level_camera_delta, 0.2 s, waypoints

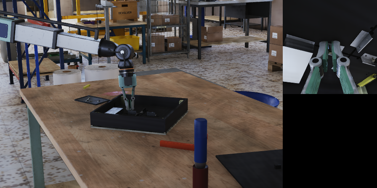R -61 536 1897, 7 98 -18, 99 -5 10, 6. Base. Camera 583, -1 25 97, 100 2 0

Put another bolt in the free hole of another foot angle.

R500502500500500500494
